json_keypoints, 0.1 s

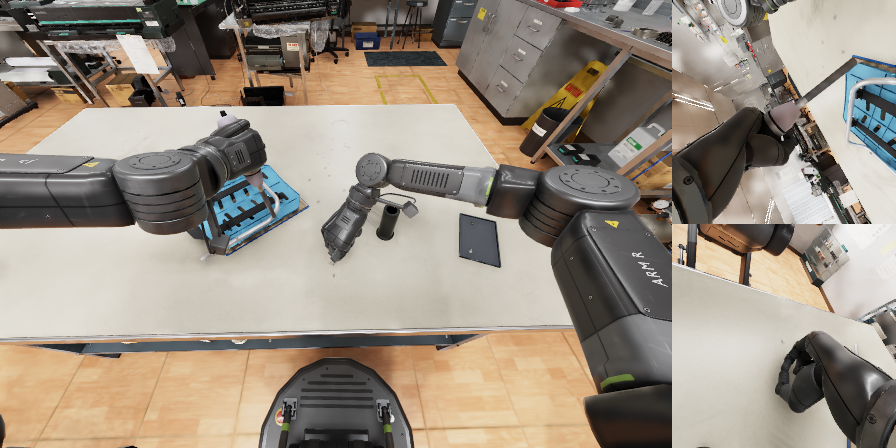R 430 -11 764, 1 6 -100, -78 63 3, 0, tips 18 40 106, 19 53 108, 7 43 69, -10 40 61, -21 40 55. L 522 203 1005, 77 54 -34, -55 83 8, 0, tips 36 -63 103, 20 -36 70, 5 -34 70, -9 -31 65, -22 -29 64. Base. Camera 150 2 1265, 60 1 -80, 1 -100 0
{"right": {"points": [429.1, -18.5, 884.0, 437.8, -17.5, 763.9, 422.3, -4.9, 764.5], "thumb": [17.6, 39.8, 106.0], "index": [19.0, 52.6, 107.9], "middle": [6.6, 43.4, 68.7], "ring": [-10.2, 40.5, 61.2], "little": [-20.9, 40.0, 55.0]}, "left": {"points": [429.6, 138.2, 1045.2, 516.6, 211.5, 1005.6, 527.6, 194.8, 1004.1], "thumb": [35.6, -63.4, 102.6], "index": [19.6, -35.8, 70.3], "middle": [5.4, -34.3, 69.9], "ring": [-9.0, -30.5, 65.3], "little": [-21.5, -29.4, 63.6]}, "base": [0.0, 0.0, 0.000]}

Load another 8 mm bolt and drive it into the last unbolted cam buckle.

{"right": {"points": [429.1, -18.5, 883.8, 437.8, -17.6, 763.7, 422.3, -5.0, 764.3], "thumb": [18.0, 42.8, 103.9], "index": [19.5, 49.5, 105.6], "middle": [6.6, 43.4, 65.7], "ring": [-10.2, 41.5, 58.6], "little": [-20.9, 39.9, 53.3]}, "left": {"points": [429.8, 138.1, 1046.1, 516.6, 211.3, 1005.9, 527.6, 194.7, 1004.4], "thumb": [34.2, -64.9, 101.6], "index": [20.8, -45.7, 56.2], "middle": [5.6, -46.2, 58.8], "ring": [-10.8, -42.6, 52.4], "little": [-22.1, -40.4, 47.6]}}
